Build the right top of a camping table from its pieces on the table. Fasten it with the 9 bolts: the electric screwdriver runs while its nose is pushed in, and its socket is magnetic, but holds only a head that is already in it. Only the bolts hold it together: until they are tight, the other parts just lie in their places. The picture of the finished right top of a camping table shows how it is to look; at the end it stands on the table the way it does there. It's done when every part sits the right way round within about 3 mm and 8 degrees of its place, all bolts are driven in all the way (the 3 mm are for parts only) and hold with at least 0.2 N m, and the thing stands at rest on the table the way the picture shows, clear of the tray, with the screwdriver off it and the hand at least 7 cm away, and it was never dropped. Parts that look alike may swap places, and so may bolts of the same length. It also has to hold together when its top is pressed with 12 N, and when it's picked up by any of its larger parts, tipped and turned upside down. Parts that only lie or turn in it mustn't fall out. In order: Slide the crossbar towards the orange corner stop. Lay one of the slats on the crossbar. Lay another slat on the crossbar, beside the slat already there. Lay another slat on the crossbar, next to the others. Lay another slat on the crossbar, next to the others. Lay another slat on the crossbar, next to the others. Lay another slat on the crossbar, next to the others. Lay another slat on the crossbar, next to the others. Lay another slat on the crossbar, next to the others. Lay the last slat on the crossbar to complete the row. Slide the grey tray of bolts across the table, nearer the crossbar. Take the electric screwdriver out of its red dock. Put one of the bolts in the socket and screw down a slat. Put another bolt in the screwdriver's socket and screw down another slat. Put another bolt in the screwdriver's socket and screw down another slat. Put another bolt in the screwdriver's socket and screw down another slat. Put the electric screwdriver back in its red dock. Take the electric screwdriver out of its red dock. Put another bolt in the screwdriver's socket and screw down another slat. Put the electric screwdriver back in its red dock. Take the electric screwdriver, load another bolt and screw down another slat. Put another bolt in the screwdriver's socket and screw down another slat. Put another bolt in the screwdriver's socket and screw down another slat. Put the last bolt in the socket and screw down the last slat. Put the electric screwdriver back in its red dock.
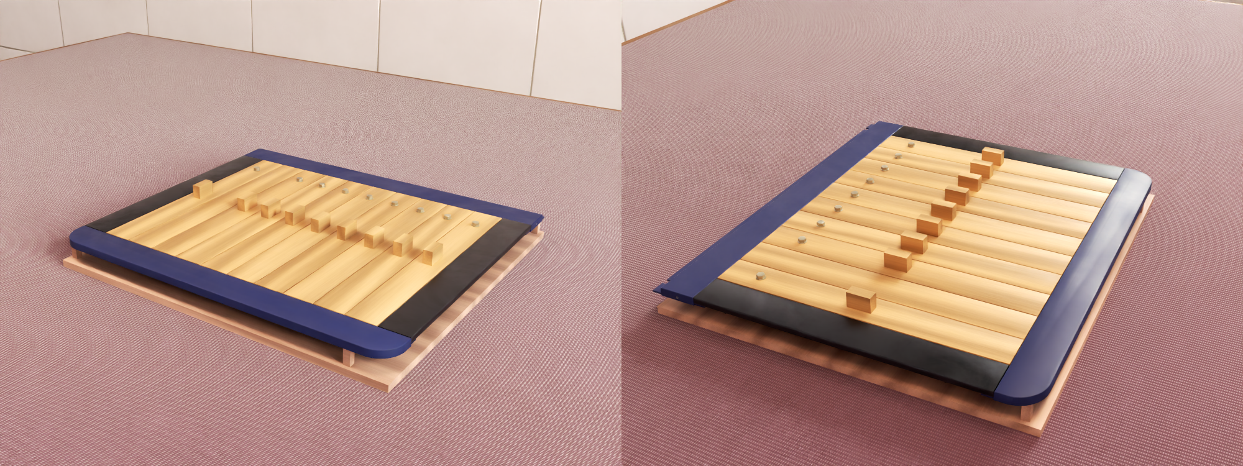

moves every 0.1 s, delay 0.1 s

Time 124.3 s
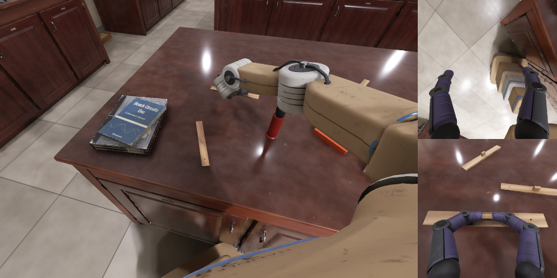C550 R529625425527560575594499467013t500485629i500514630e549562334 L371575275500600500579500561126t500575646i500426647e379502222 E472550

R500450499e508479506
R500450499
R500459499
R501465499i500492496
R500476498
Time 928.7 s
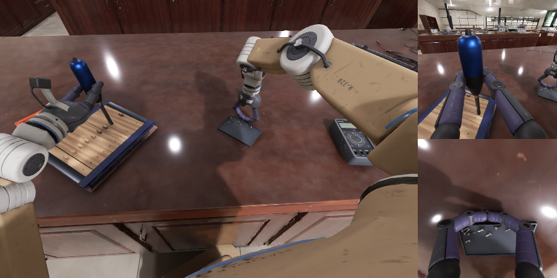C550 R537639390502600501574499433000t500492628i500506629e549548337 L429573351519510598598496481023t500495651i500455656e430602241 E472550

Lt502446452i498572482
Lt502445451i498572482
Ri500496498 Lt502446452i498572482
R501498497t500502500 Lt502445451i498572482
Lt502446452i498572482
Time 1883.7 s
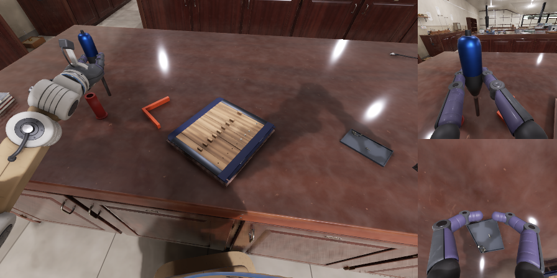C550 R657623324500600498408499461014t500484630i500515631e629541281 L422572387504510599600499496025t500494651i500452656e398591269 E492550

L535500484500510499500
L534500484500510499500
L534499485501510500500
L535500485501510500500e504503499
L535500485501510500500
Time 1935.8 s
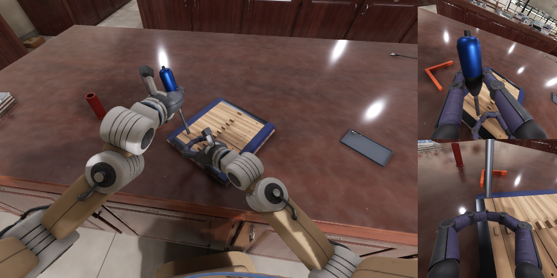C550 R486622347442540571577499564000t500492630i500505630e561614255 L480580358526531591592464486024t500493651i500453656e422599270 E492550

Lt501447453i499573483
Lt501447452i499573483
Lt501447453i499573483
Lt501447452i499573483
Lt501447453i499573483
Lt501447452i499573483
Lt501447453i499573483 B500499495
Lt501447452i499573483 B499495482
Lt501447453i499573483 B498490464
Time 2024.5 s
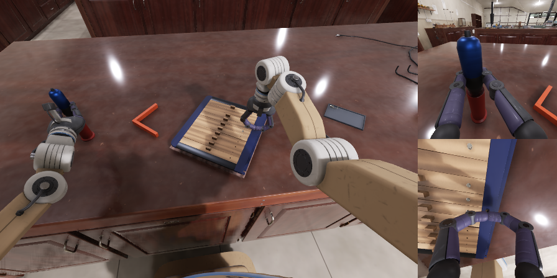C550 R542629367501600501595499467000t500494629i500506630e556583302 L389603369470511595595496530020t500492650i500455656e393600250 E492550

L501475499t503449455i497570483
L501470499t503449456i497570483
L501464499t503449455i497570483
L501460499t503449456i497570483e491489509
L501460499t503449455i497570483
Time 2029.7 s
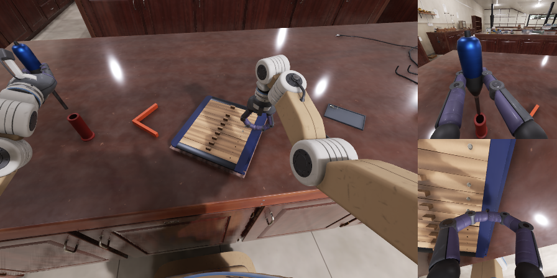C550 R542627367501600501595500467000t500494629i500506630e555582302 L389571370470511595595496530020t500492650i500455656e387592257 E492550

R501491499 Lt503449455i497570483
R501490499 Lt503449456i497570483
R501491499 Lt503449455i497570483
R501493499 Lt503449456i497570483
Lt503449455i497570483
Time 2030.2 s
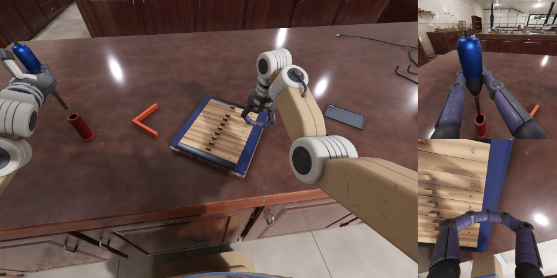C550 R542623367501600501595499467000t500494629i500506630e555581302 L389571370470511595595496530020t500492650i500455656e387592257 E492550

Lt503449456i497570483
Lt503449455i497570483
Lt503449456i497570483
Lt503449455i497570483
Lt503449456i497570483
Lt503449455i497570483
Lt503449456i497570483
Lt503449455i497570483
Lt503449456i497570483
Lt503449455i497570483
Lt503449456i497570483
Lt503449455i497570483
Lt503449456i497570483
Lt503449455i497570483
Lt503449456i497570483
Lt503449455i497570483
Lt503449456i497570483
Lt503449455i497570483
Lt503449456i497570483
Lt503449455i497570483
Lt503449456i497570483
Lt503449455i497570483
Lt503449456i497570483
Lt503449455i497570483
Lt503449456i497570483
Lt503449455i497570483
Lt503449456i497570483
Lt503449455i497570483
Lt503449456i497570483
Lt503449455i497570483
Lt503449456i497570483
Lt503449455i497570483
Lt503449456i497570483
Lt503449455i497570483
Lt503449456i497570483
Lt503449455i497570483
Lt503449456i497570483
Lt503449455i497570483
Lt503449456i497570483
Lt503449455i497570483
Lt503449456i497570483
Lt503449455i497570483e498497502
R501499500501499500500 L503498499t503449456i497570483
R500498503503498500500i500494496 Lt503449455i497570483
R499498506505498500500 L504498498t503449456i497570483
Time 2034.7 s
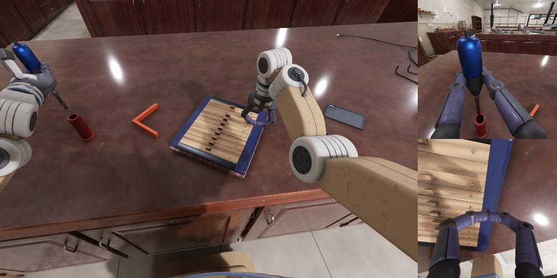C550 R542623367501600501595500468000t500494629i500506630e555581302 L389571370470511595595496530020t500492650i500455656e387591257 E492550

R498498508506497500500 L506498498500501500500t503449455i497570483
R497499510507496500500 L508498498500501499500t503449456i497570483
R496498512508495499500 L509498498500501499500t503449455i497570483
R496498514510494499500 L510498497500501499500t503449456i497570483
R494497517511492500500 L512499497500502499500t503449455i497570483
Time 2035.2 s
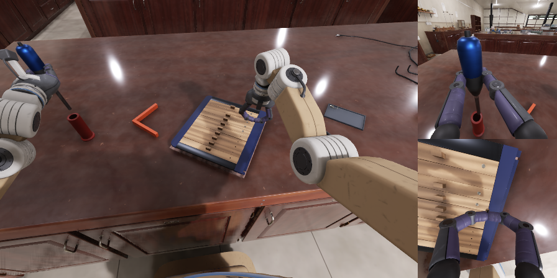C550 R540623373501599512596502474000t500494630i500506630e555581302 L392571369472512595596495529020t500492650i500455656e388592257 E492550

R493498517511492500500 L513499498500502498500t503449456i497570483
R492497516511492500500 L513499498500502498500t503449455i497570483
R492497515512492500500 L513499498499502498500t503449456i497570483
R491496513511492500500 L515499497499502499500t503449455i497570483
R491496512510492500500 L517500497500502498500t503449456i497570483
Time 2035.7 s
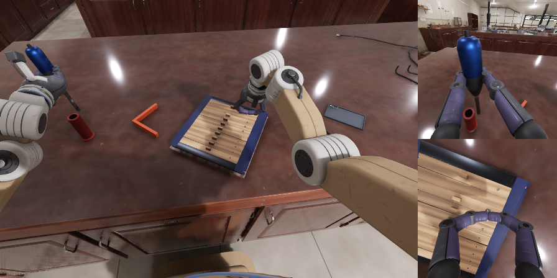C550 R536622382499595531599504488000t500494630i500506630e557582302 L398572368475513596596492526020t500492650i500455656e390593257 E492550

R490496512510492501500 L519501497500503497500t503449455i497570483e505502503
R489496512510492501500 L520500497500503497500t503449456i497570483
R487495510510491501500 L521499497500503497500t503449455i497570483
R487495509510490501500 L521500497500503497500t503449456i497570483
R486495508510490501500 L519500497500503498500t503449455i497570483
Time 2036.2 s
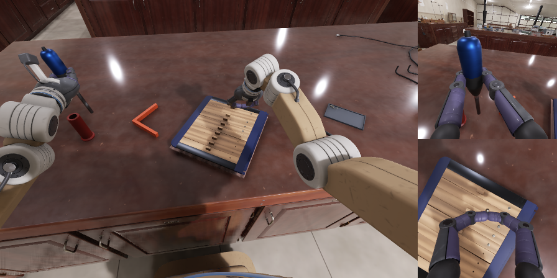C550 R529621390494588546600505504000t500494630i500506630e557583302 L407573367481515597597487521020t500492650i500455656e393595258 E492550

R486495507509490501500 L518500497500503498500t503449456i497570483
R485495506509491501500 L519500497499503497500t503449455i497570483
R485495505508491501500 L520501496499503497500t503449456i497570483
R484495504508490502500 L521500496500503497500t503449455i497570483e507501504
R483495502508489502500 L521500497500503497500t503449456i497570483
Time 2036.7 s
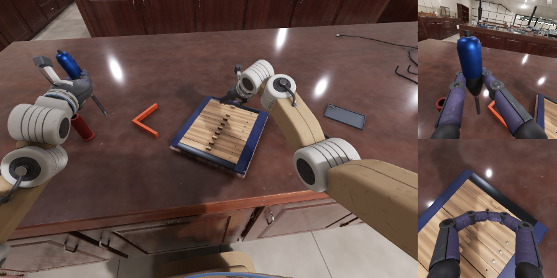C550 R521619394484580558597504522000t500494630i500506630e558584301 L417574366487517598597482516020t500492650i500455656e397597259 E492550

R482496500508489502500 L520500497500503497500t503449455i497570483
R482497499508489502500e503501500 L521501497500503498500t503449456i497570483
R481497498508488502500 L520500497500503498500t503449455i497570483
R482497496507488502500 L518499497500502497500t503449456i497570483
R481497494507489502500 L518500497500502497500t503449455i497570483
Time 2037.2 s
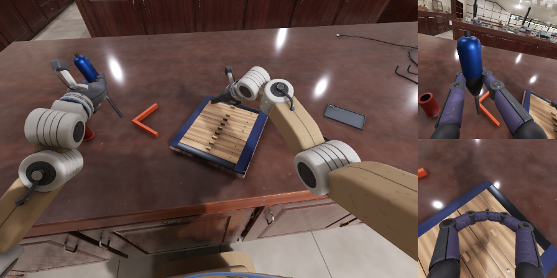C550 R510618395468570564590502543000t500494630i500506630e558586299 L428575365493517598596476511020t500492650i500455656e402599261 E492550

R481497493507489502500 L520501497500503497500t503449456i497570483
R481498492506488503500 L521501497499503497500t503449455i497570483e508501504
R482499491505488503500 L521501497499503497500t503449456i497570483
R482499490505488503500 L519500497500503498500t503449455i497570483
R482499488505488503500 L518500496500503498500t503449456i497570483
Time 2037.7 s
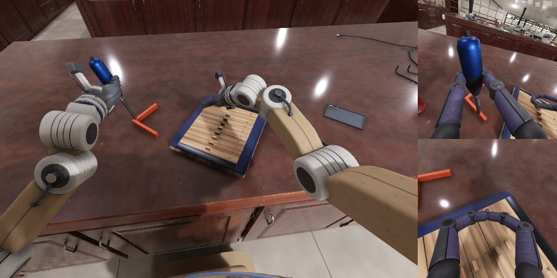C550 R500617392453562563579499561000t500494630i500506630e558588298 L438577365499519598595470507020t500492650i500455656e406600262 E492550

R482499486505488503500 L518500496500503497500t503449455i497570483
R483500485504488503500 L519501496500503497500t503449456i497570483
R483501483504488503500 L521501496500503497500t503449455i497570483
R483501482504488503500 L521500496500502497500t503449456i497570483e510501504
R485501481503488503500 L520500496500502497500t503449455i497570483
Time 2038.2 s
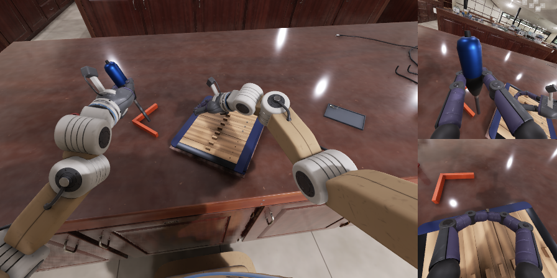C550 R491618386438555556566497575000t500494630i500506630e558590297 L446578363505519598594466502020t500492650i500455656e410602262 E492550

R486501481502488503500 L519500497500503497500t503449456i497570483
R487502480502489504500 L517500497499503498500t503449455i497570483
R487502478502488504500 L514499497499502498500t503449456i497570483
R488502476502488504500 L513499497500502498500t503449455i497570483
R489501476501488504500 L513499498500502498500t503449456i497570483
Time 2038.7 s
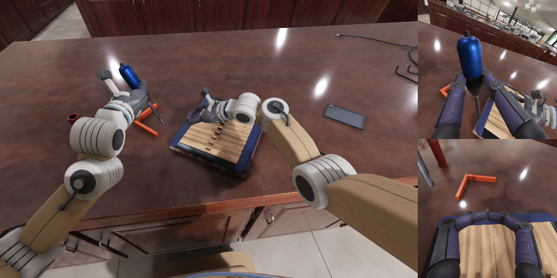C550 R482619375424548543548497588000t500494630i500506630e558592295 L456579362510519598592460498020t500492650i500455656e416602263 E492550

R489501476500488504500 L511499498500502499500t503449455i497570483
R490502476500488504500 L510499497500501499500t503449456i497570483
R492502479501490503500 L509500497500501499500t503449455i497570483
R494502481500492503500 L509499497500501499500t503449456i497570483
R496501484500493502500 L507499498500501499500t503449455i497570483e500499502
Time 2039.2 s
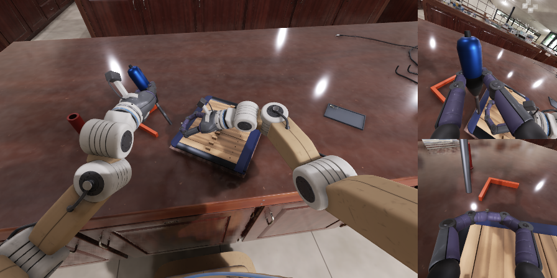C550 R476621363414542528530498595000t500494630i500506630e558592295 L461580362513519597591458496020t500492650i500455656e419603263 E492550

R497500486500494502500 L505499498t503449456i497570483
R498500490500496502500 Lt503449455i497570483
R498499492500497501500 L502498498500501500500t503449456i497570483
Lt503449455i497570483
R500498498500499500500 L501498498t503449456i497570483
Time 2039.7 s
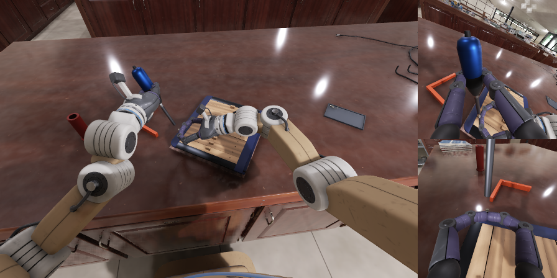C550 R475622358411540521523499597000t500494630i500506630e558592295 L463580362515519597590457495020t500492650i500455656e418603263 E492550

Lt503449455i497570483
Lt503449456i497570483
Lt503449455i497570483
R500498498 Lt503449456i497570483
Lt503449455i497570483
Lt503449456i497570483
Lt503449455i497570483
Lt503449456i497570483 B500496501
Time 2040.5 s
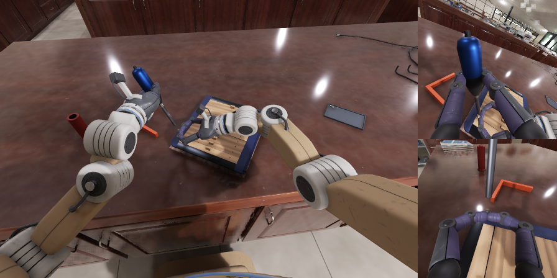C550 R475622358411540521522499597000t500494630i500506630e558591295 L463580361515519597590457495020t500492650i500455656e418603263 E492550

Lt503449455i497570483 B500485504
Lt503449456i497570483 B499470509
Lt503449455i497570483 B499456513
Lt503449456i497570483 B500446516
Lt503449455i497570483 B500441517
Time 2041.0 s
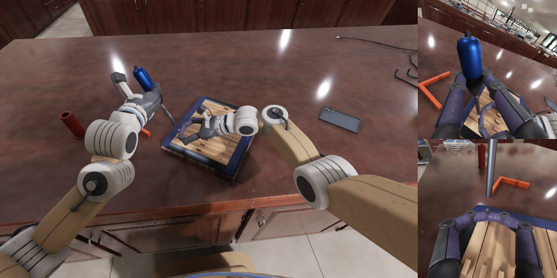C550 R476622358411540521522499597000t500494630i500506630e557592295 L464580362515519597590457495020t500492650i500455656e417603264 E492550

Lt503449456i497570483 B499441517
Lt503449455i497570483 B499444516
Lt503449456i497570483 B499453513
Lt503449455i497570483 B500464510
Lt503449456i497570483 B500480505
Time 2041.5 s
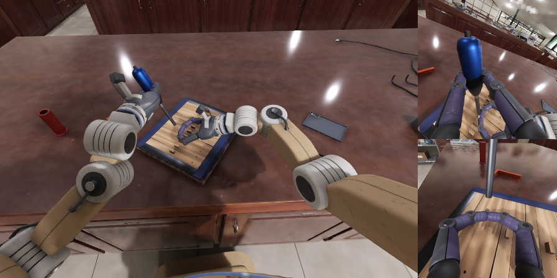C550 R474622358411540521522499597000t500494630i500506630e557591295 L463580361515519597590457495020t500492650i500455656e417603263 E492550

Lt503449455i497570483 B499489503
Lt503449456i497570483 B498485504
Lt503449455i497570483 B497472508
Lt503449456i497570483 B496458512
Lt503449455i497570483 B495447516
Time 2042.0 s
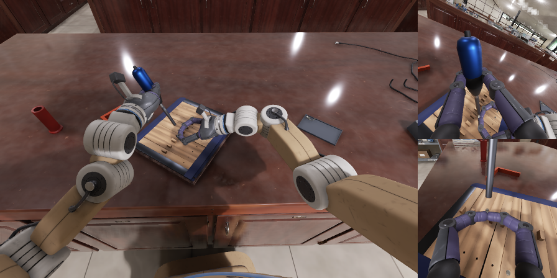C550 R475622358411540521522499597000t500494630i500506630e558591295 L464580362515519597590457495020t500492650i500455656e418603263 E492550

Lt503449456i497570483 B494441517
Lt503449455i497570483 B494441517
Lt503449456i497570483 B494444516
Lt503449455i497570483 B495452514
Lt503449456i497570483 B496463511
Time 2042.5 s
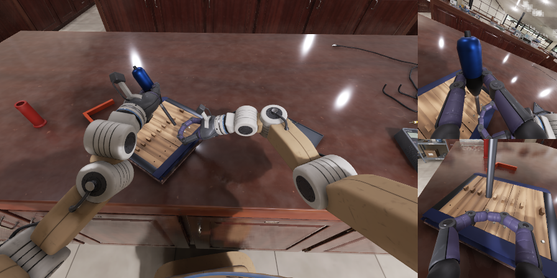C550 R474622358411540521522499597000t500494630i500506630e557591295 L463580362515519597590457495020t500492650i500455656e418603263 E492550

Lt503449455i497570483 B498478506
Lt503449456i497570483
Lt503449455i497570483
Lt503449456i497570483
Lt503449455i497570483
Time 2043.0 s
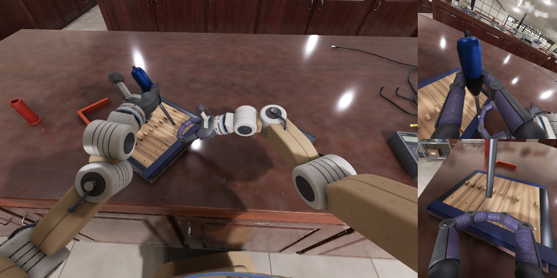C550 R475622358411540521522499597000t500494630i500506630e558591295 L463580361515519597590457495020t500492650i500455656e419603263 E492550

Lt503449456i497570483
Lt503449455i497570483
Lt503449456i497570483
Lt503449455i497570483
Lt503449456i497570483
